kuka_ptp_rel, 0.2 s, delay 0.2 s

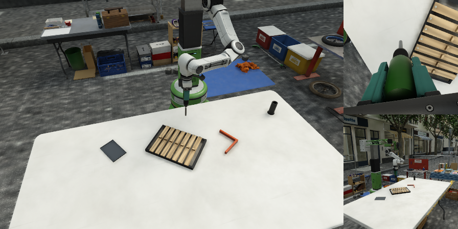R joints -11 57 77 86 -56 -99 32, 738 -292 262, -1 0 -100, 98 -18 -1, 37. Torso joints 612. Base. Camera 1681 -601 1032, -71 16 -68, 25 97 -3

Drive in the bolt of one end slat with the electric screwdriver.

PTP_REL {A1 7.24, A2 0.84, A3 -1.83, A4 -7.50, A5 0.42, A6 2.54, A7 -0.13}
GRIP(0.0)
